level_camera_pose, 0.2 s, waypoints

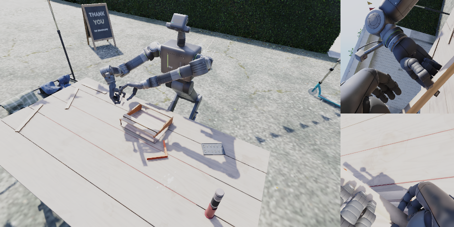R -287 745 1002, 83 54 -12, -51 65 -56, 12, tips 18 28 106, 18 64 108, 6 45 62, -10 43 56, -21 41 51. L -267 682 962, -56 66 -50, 83 48 -29, 44, tips 14 -17 124, 21 -76 125, 4 -76 125, -13 -77 121, -28 -78 109. Base. Camera 948, 3 65 76, 100 -5 0
R428686501583554488449565444012t500500500i500500500m500500500r500500500l500500500 L433670490444566450583548471044t500500500i500500500m500500500r500500500l500500500 B500500500

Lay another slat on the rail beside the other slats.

R428686501583554487449566444000t499506498i502490494m500499501 L438666493445567449583547471044
